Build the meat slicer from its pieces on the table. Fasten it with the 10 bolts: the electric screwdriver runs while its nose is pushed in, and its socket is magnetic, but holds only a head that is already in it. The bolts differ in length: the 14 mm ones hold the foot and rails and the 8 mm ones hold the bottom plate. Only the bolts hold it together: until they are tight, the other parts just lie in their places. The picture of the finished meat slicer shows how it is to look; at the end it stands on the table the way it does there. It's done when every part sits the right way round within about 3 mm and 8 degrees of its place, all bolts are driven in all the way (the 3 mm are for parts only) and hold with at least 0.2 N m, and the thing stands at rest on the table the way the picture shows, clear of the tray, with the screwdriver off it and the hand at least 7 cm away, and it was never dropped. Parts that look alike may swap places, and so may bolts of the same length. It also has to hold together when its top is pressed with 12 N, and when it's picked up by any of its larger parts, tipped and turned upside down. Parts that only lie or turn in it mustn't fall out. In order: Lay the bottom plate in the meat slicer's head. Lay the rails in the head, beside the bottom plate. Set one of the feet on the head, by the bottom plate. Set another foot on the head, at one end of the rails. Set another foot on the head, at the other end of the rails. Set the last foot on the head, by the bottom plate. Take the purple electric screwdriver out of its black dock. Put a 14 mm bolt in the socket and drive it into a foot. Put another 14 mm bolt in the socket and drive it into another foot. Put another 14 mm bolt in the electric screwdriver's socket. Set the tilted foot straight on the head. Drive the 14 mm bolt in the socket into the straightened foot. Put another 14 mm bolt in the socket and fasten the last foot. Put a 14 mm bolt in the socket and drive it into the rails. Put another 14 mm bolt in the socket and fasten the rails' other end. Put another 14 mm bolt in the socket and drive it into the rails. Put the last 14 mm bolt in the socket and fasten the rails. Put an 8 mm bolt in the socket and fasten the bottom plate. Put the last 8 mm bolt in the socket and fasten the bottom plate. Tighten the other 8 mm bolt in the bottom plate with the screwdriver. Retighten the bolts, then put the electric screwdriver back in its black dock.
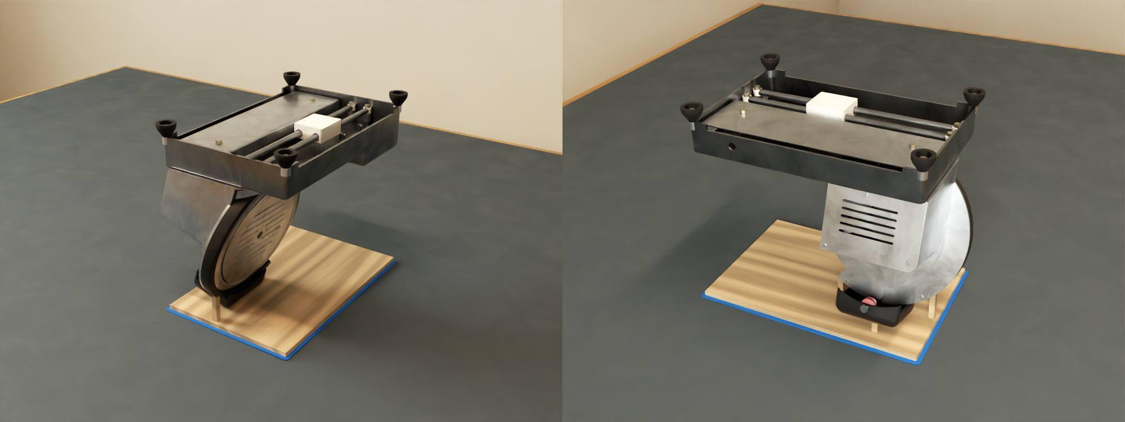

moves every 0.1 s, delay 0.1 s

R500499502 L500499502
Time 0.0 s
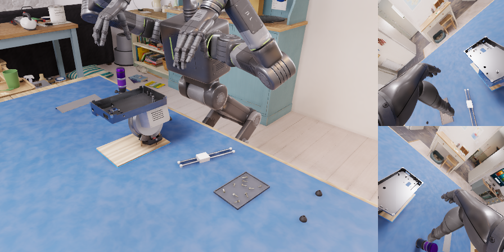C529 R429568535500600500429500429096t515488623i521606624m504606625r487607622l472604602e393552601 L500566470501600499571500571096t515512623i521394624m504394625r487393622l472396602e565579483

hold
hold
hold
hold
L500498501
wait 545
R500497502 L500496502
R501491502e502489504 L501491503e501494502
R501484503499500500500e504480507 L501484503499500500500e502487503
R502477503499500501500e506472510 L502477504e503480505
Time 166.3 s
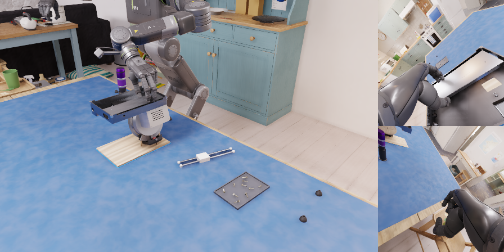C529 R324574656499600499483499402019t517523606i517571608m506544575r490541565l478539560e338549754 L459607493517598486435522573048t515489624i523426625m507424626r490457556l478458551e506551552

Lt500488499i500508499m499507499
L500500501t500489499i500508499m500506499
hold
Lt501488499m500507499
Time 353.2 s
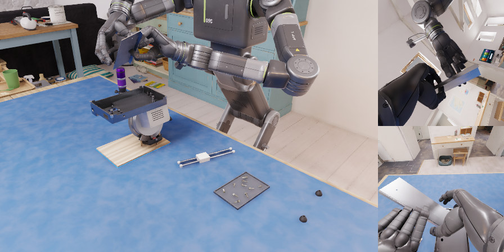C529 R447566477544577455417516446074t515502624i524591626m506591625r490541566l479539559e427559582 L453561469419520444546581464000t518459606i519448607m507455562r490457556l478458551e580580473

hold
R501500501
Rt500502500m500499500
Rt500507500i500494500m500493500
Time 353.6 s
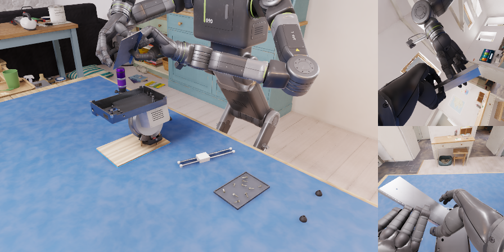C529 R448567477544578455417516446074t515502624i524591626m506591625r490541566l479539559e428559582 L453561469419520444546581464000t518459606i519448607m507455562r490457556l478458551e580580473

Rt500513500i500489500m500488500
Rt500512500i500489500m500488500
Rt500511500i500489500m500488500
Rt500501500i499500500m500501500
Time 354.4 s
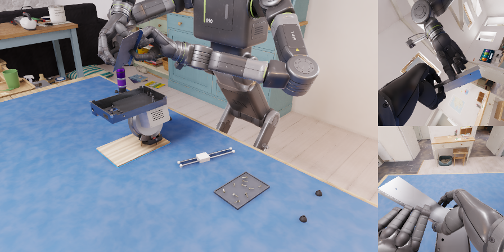C529 R448567477544577455417516446051t515514624i523580625m506581625r490541564l479539557e428559582 L453561469420520444546581464000t518459606i519448607m507455562r490457556l478458551e580580473

Rt501511499i500495500m500492499r500500497l501501498
Rm500491499l501501498
Rr500500497l500501498
Rt501511499l500500498
Rr500501497l500500498
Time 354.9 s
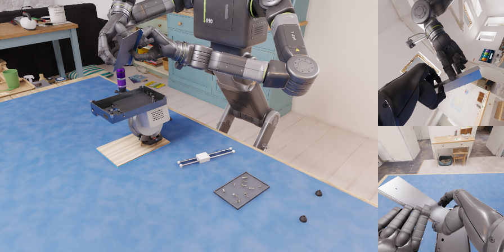C529 R448567477544578455417516446049t515514624i523577625m506580626r490541560l479541554e428559582 L453561469420520444546581464000t518459606i519448607m507455562r490457556l478458551e580580473

Rl500500498
Rr500501498
Rr500501498l500501499
Rl500501499
hold
Rr499501499
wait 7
Lt501492496i502508495
Lt500498499i500502499
Lt500501500i500499500
Lt500502500i500498500
Lt500503500i500498500
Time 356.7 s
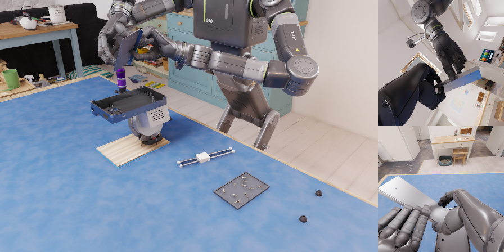C529 R448567477544578455417516446049t515514624i523577625m506580626r490543556l478542551e428559582 L453561469419520444546581464000t518459607i519447608m507455562r490457556l478458551e580580473

Lt500503500i500497500
Lt500507500i499493500m500501503r500501502l500501501
Lt500511500i498488500m500501507r500500504l501503503
Lt499512500i498487500m500502507r500501505l500502505
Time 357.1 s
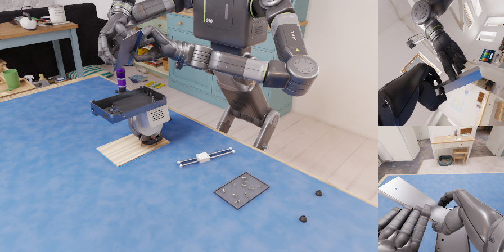C529 R448567477544578455417516446049t515515624i523577625m506580626r490543556l478542551e428559582 L453561469419520444545581464002t518465607i519441608m507456564r490457557l478459551e580580473

Rt500511499 Lt499509500m500501507r500501503
Lm500500505r500503504l500500502
Rm499491498 Lr500502503l501500502
Ri500496500m500492499 Li500499500m500499502r500502503
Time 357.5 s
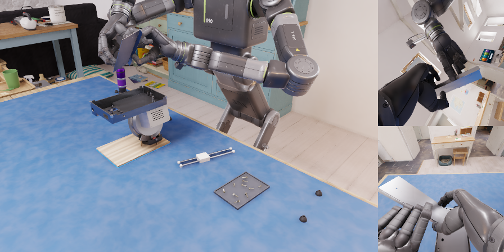C529 R448567477544578455417516446049t516515624i523577625m506580626r490543556l478542551e428559582 L453561469419520444545581464017t517476607i517430608m507457572r490460562l478461556e580580473

Lm499499502r500500502l500500502
Rm500492498 Lm499499502r500500502l500500502
hold
Lm500500502l500500502
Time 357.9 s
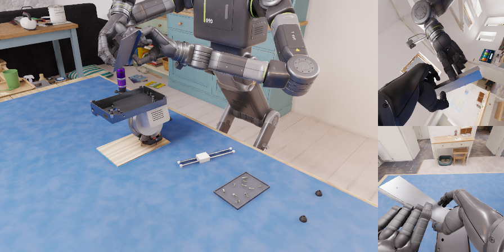C529 R448567477544578455417516446049t516515624i523578626m506581626r490543556l478542551e428559582 L453561469419520444545581464018t517476607i517429608m506456574r490460565l479461558e580580473

Ll500500501
hold
hold
Lm501500500
hold
hold
Lm500500499
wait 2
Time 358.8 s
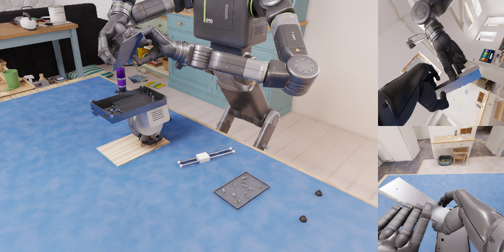C529 R448567477544578455417516446048t516515624i523578626m506580626r490543556l478542551e428559582 L453561469419520444546581464019t517477607i517429608m507456575r490460566l479461560e580580473

Ri500496499
Lm499501500
hold
Rm500493499
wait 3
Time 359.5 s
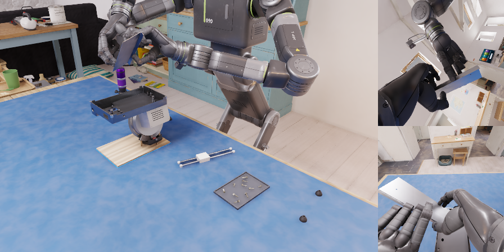C529 R448567477544578455417516446049t515515624i523578625m506580626r490543556l478542551e428559582 L453561469419520444546581464018t517477607i517429608m506457574r490460566l479461560e580580472

Lm501500500
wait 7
Lm499500500
hold
hold
hold
hold
hold
Lm501499501
hold
hold
hold
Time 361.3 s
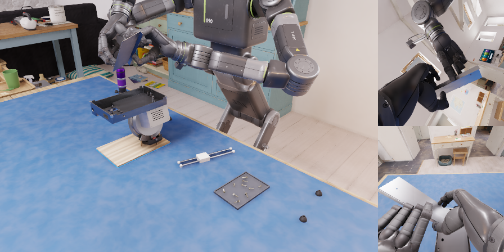C529 R448567477544578455417516446049t516515624i523578625m506580626r490543556l478542551e428559582 L453561469420520444546581464019t517477607i517429608m507456575r490460566l479461560e580580473

hold
hold
Lm500501500
hold
Lm499501499
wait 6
L502498503m501500501
L504498504
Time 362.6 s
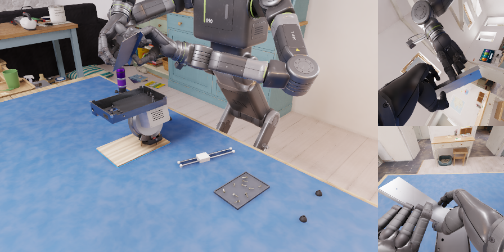C529 R448567477544578455417516446048t516515624i523578625m506580626r490543556l478542551e428559582 L453561469419520444546581464018t517477607i517429608m506457574r490460566l479461560e580580473

L509497507
L514495511
L517490512500499499500
R500499502499499500500 L518485511501498497500
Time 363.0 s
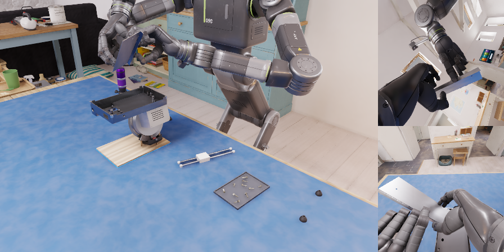C529 R448567477544578455417516446048t515515624i523578625m506580626r490543556l478542551e428559582 L457560471419520444546581464018t517477607i517429608m507457575r490460566l479461560e583579472

R500501502498496502500 L515477507502497494500
R501503503497492505500 L512472502503495490500
R502505504496488508500 L510466497504493487500
R502507504495484510500 L509462494506492484500
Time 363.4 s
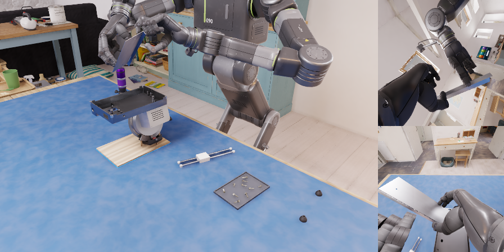C529 R448568477544578456420512442048t515515624i523578625m506580626r490543556l478542551e427560583 L463553473424527441553579468018t517477607i517429608m507457575r490460566l479461560e587568468

R502508504494480512500 L510464492509491481500
R501508504494478513500 L514469491511492479500e497443492
R501506504494478514500 L520477491513493478500
R500504503495478514500t501511498 L526483490516493477500
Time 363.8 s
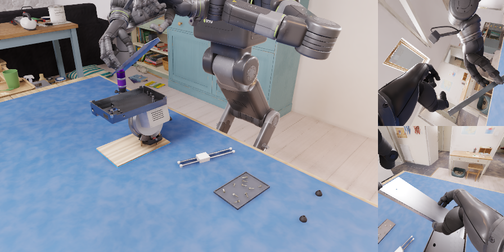C529 R449571479542582461437496423048t515515624i523578625m506580626r490543556l478542551e425563588 L468540470441551438574566483018t517477607i517429608m507457575r490460566l479461560e585546463

R499504502496477514500 L531494490520494476500
R497503501497477514500t501511499 L535503491522496476500
R496503501497478513500 L538514491523498476500
R497504500498477513500 L540522493523499477500
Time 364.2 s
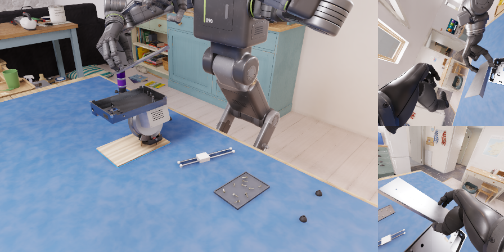C529 R448574479537588469466481408048t515515624i523578625m506580626r490543556l478542551e424562590 L481538465466580450591541503018t517476607i517429608m507457575r490460566l479461560e589533463

R497506500498477513500 L540529494522500480500
R496508499499477513500 L540532495520501483500
R495511499499477512500 L539535495518500486500
R496513499499476512500 L536535497516500488500
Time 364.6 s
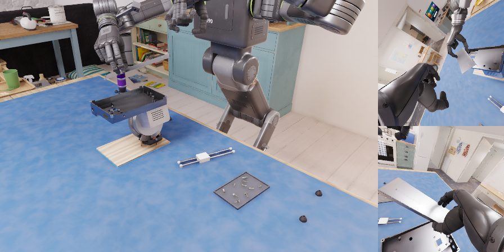C529 R446577479529593477500476403048t515515625i523578625m506580626r490543556l478542551e425561588 L498550463491597477599511511018t517477607i517429608m507457575r490460566l479461560e597533465

R496516500499475512500 L532535498512500491500e525507509
R497519500499475511500t502511498 L528532499509499494500
R497522500499476511500 L525528500506498498500
R498525500499476510500 L522526501504498500500
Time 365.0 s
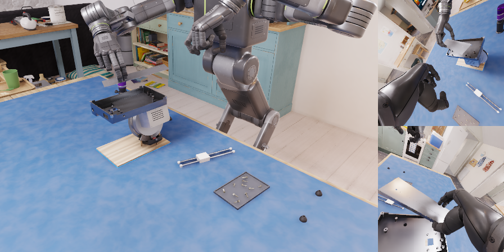C529 R444583478520597484536477409048t515515624i523578625m506580626r490543556l478542551e429560582 L511563462504600494599497512018t517477607i517429608m507457575r490460566l479461560e608536468

R498524500499479509500 L518520502502498502500
R499524500499483507500 L514516502501497503500
R499523501499488505500 L509511502
R499520502500493502500 L506507502500498502500
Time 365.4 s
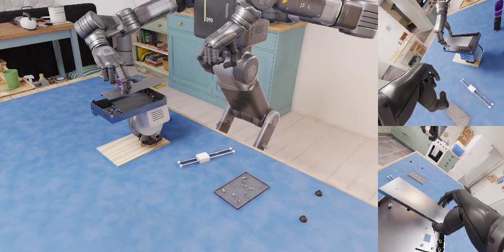C529 R443594477512598487562482424048t516515624i523578625m506580626r490543556l478542551e433561575 L519573462502600499599498515018t517477607i517429608m507457575r490460566l479461560e617539473

R499515502500497501500 L503503502
R500509501t500510499
R500504501
hold
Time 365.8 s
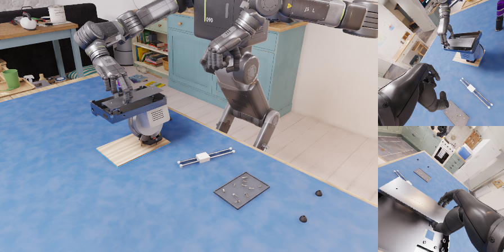C529 R443601478511599488568484428048t516515624i523578625m506580626r490543556l478542551e436564573 L520575463500600499599500517018t517477607i517429608m507457575r490460566l479461560e620539475

hold
Rt501511499
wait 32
R500500502499501499500
R500502502498502499500
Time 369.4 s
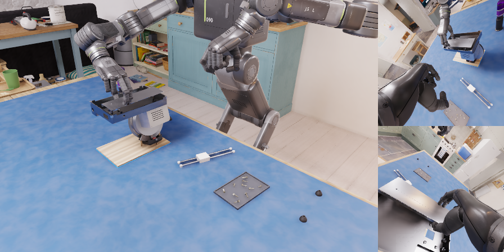C529 R443602477511599488568484428048t516515624i523578625m506580626r490543556l478542551e436564573 L521575462500600499599500517018t517477607i517429608m507457575r490460566l479461560e620539475

R499505503498502498500
R499506503498501498500
R499506502e498504503
R499506501499500499500t500511499
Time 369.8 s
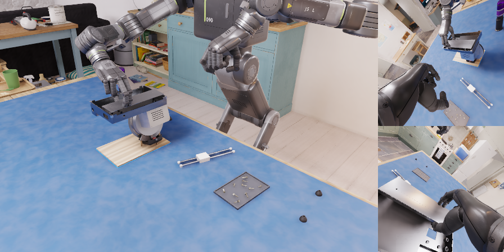C529 R443604478513598485566480427048t516515624i523578625m506580626r490543556l478542551e435566575 L520575463500600499599500517018t517477607i517429608m507457575r490460566l479461560e620539475

R499504501 L500499501
R500502501
R501501502m500493498
R500501502
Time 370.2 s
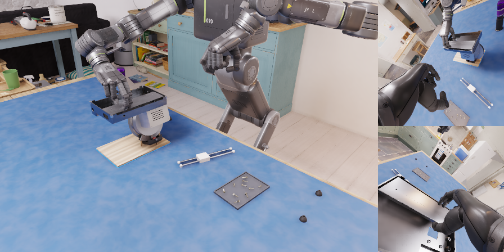C529 R443606478513598484565479427048t515515624i523578625m506580626r490543556l478542551e435567575 L520575462500600499599500517018t517477607i517429608m507457575r490460566l479461560e620540475

hold
Rt501511499
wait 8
Rt502511499
hold
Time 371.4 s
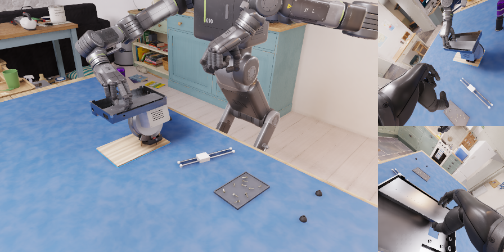C529 R443606478513598484565479427048t515515625i523578625m506580625r490543556l478542551e435568575 L520575462500600499599500517018t517477607i517429608m507457575r490460566l479461560e620540475

hold
hold
hold
Rt500511499
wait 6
Rm500493499
hold
hold
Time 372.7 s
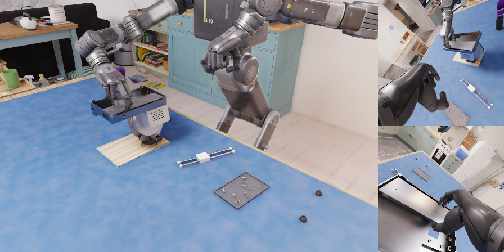C529 R443606478513598484565479427048t516515625i523578625m506580625r490543556l478542551e435568575 L520575462500600499599500517018t517477607i517429608m507457575r490460566l479461560e620540475

hold
Rt501511498
hold
hold
hold
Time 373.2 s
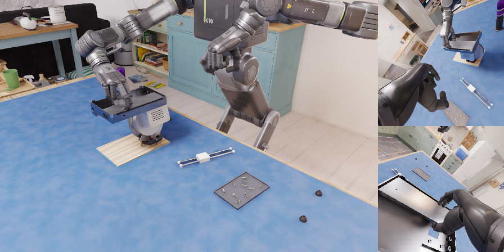C529 R443606478513598484565479427048t516515624i523578625m506580626r490543556l478542551e435568575 L520575462500600499599500517018t517477607i517429608m507457575r490460566l479461560e620540475

hold
hold
hold
hold
hold
hold
hold
hold
hold
hold
hold
hold
hold
hold
hold
hold
hold
hold
hold
hold
hold
hold
hold
hold
hold
hold
hold
hold
hold
hold
hold
hold
hold
hold
hold
hold
hold
hold
hold
hold
hold
R500499502
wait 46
R500499501
hold
hold
R500499502
hold
hold
hold
hold
hold
hold
hold
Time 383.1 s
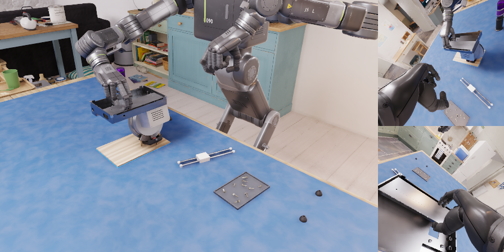C529 R443607478513598484565479427048t516515624i523578625m506580626r490543556l478542551e435568576 L520575462500600499599500517018t517476607i517429608m507457575r490460566l479461560e620540475

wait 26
Rt502511499
hold
hold
Rt501511499
hold
hold
hold
hold
hold
hold
hold
Rt500511499
R500500501
hold
hold
hold
hold
hold
hold
hold
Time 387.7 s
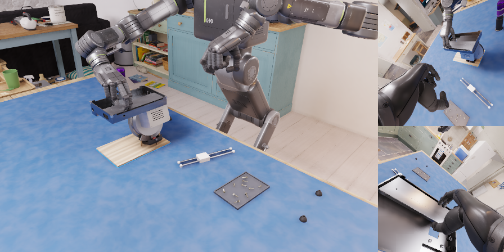C529 R443607478513598484565479427048t516515625i523578625m506580626r490543556l478542551e435568575 L521575462500600499599500517018t517477607i517429608m507457575r490460566l479461560e620540475

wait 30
Rt500511499
hold
hold
hold
hold
hold
hold
hold
hold
hold
hold
hold
hold
hold
hold
hold
hold
Rt499511499
hold
hold
hold
hold
hold
hold
hold
hold
hold
hold
hold
hold
hold
hold
hold
hold
hold
hold
hold
hold
Rt500511499
R500499502
hold
Rt500511498
hold
Rt500505500i500498500m500497500
Rt500500501i500501500m500501500
Rt500499500
Rt500498500i500502500m500502500
Rt500498500i500503500m500503500
Rt500496500i500504500m500504500
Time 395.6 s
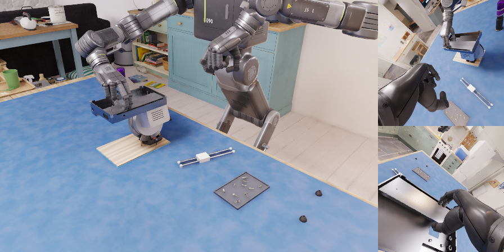C529 R442607478513598484565479427051t515514625i523579625m506581626r490543556l478542551e435568576 L520575462500600499599500517018t517477607i517429608m507457575r490460566l479461560e620540475

Rt500494500i500506500m500507500r500499504l500498502
Ri500505500m500505500l500498505
Rm500502500r501497504l500499504
Rm500499500r500499505l500500502
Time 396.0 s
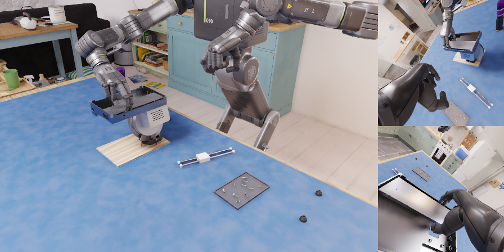C529 R443607478514598485565479427062t515509625i524585625m506587626r490542559l478540553e435568576 L520575462500600499599500517018t517477607i517429608m507457575r490460566l479461560e620540475

Rr500499505l500500502
hold
Rr500500502
R500499501r500500501l501500502
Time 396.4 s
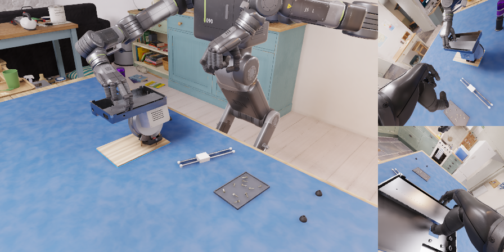C529 R443607478514598485565479427064t515507625i524586625m506586626r490540565l478540557e435568576 L521575462500600499599500517018t517477607i517429608m507457575r490460566l479461560e620540475

Rr500500501
hold
Rl500500501
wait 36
R500497501
R500496501
R500492501
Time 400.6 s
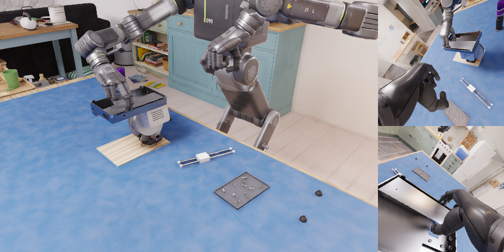C529 R443607478513598485565479427064t515507625i524586625m506586626r490540566l478540559e435568575 L520575462500600499599500517018t517477607i517429608m507457575r490460566l479461560e620540475

R501488502
R500481502
R500478502
R500475501
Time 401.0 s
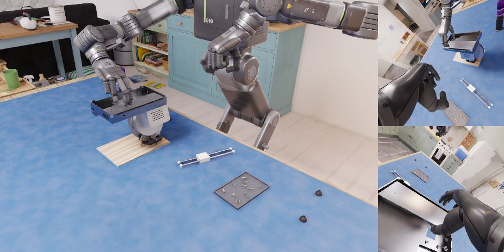C529 R443601478513598484565479427064t515507625i524586625m506586626r490540566l478540559e434566576 L520575462500600499599500517018t517477607i517429608m507457575r490460566l479461560e620540475

R500478501
R500483501
R500488501
hold
